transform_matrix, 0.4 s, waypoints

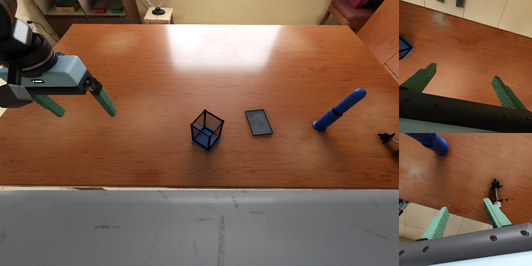R 413 -579 929, 2 3 -100, 51 -86 -2, 69. L 410 260 993, 0 -1 -100, 0 100 -1, 110. Base. Head 0 60. Camera 186 0 1279, 50 0 -87, 0 -100 0
right matrix: 0.862 0.507 0.019 0.413 0.507 -0.862 0.029 -0.579 0.031 -0.015 -0.999 0.929; gripper: 0.069
left matrix: -1.000 -0.004 0.000 0.410 -0.004 1.000 -0.005 0.260 0.000 -0.005 -1.000 0.993; gripper: 0.110
base: 0.000 0.000 0.000
head: 0.000 1.048

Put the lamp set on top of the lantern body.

right matrix: 0.918 0.397 0.004 0.405 0.398 -0.918 -0.002 -0.657 0.003 0.003 -1.000 0.897
head: -0.003 1.045
